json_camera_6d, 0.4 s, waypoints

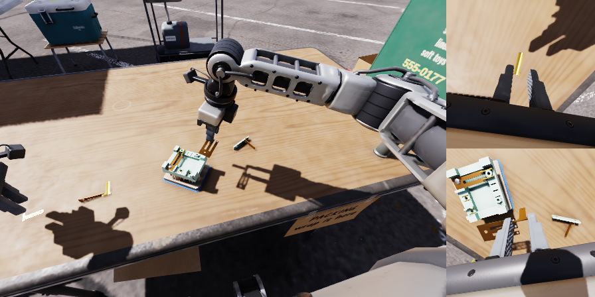R -29 -42 517, -16 56 81, 39 -72 58, 23. L -493 135 459, 1 66 75, 47 66 -58, 22. Base. Head -15 49. Camera 495, 0 -66 -75
{"right": {"position": [-0.029, -0.042, 0.517], "rotation": [-0.907, -0.409, 0.105, 0.390, -0.717, 0.578], "gripper": 0.023}, "left": {"position": [-0.493, 0.135, 0.459], "rotation": [0.881, -0.359, 0.307, 0.472, 0.659, -0.585], "gripper": 0.022}, "base": [0.000, 0.000, 0.000], "head": [-0.263, 0.855]}

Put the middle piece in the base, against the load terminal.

{"right": {"position": [-0.096, -0.036, 0.502], "rotation": [-0.935, -0.292, 0.201, 0.352, -0.710, 0.610], "gripper": 0.017}, "left": {"position": [-0.493, 0.135, 0.461], "rotation": [0.880, -0.359, 0.310, 0.474, 0.661, -0.582], "gripper": 0.022}, "base": [0.000, 0.000, 0.000], "head": [-0.263, 0.855]}
